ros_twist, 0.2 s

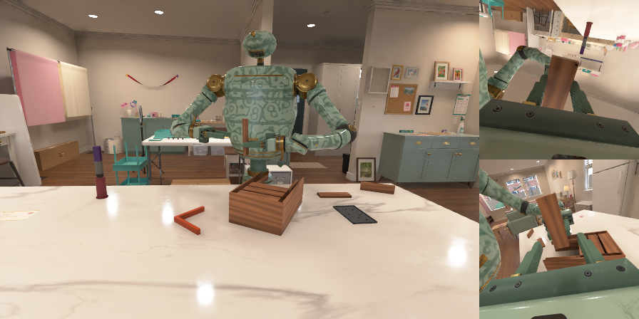R 399 -57 284, 0 100 -8, 100 0 1, 66. L 393 45 253, 0 -100 -8, 100 -1 5, 43. Base. Camera 1347 317 417, -93 -30 -23, -31 95 2

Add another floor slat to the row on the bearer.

right_twist: {linear: {x: -0.002, y: 0.020, z: 0.020}, angular: {x: 0.26, y: 0.03, z: 0.01}}
right_gripper: {position: 0.066}
left_twist: {linear: {x: 0.026, y: -0.114, z: 0.029}, angular: {x: -0.26, y: 0.20, z: 0.00}}
left_gripper: {position: 0.033}
cmd_vel: {linear: {x: 0.000, y: 0.000}, angular: {z: 0.00}}
